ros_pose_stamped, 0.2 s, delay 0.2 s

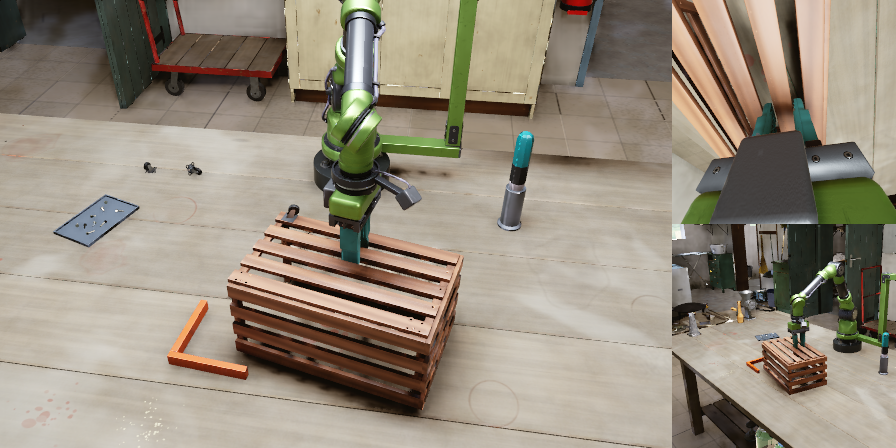R 433 69 156, -1 0 -100, -98 22 1, 28. Camera 1207 175 805, -78 -14 -61, -16 99 -1
pose: {position: {x: 0.4326, y: 0.0688, z: 0.1562}, orientation: {x: 0.625, y: -0.781, z: -0.003, w: 0.004}}
gripper: {position: 0.0278}

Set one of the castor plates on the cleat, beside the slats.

pose: {position: {x: 0.4325, y: 0.0688, z: 0.1644}, orientation: {x: 0.626, y: -0.780, z: -0.003, w: 0.004}}
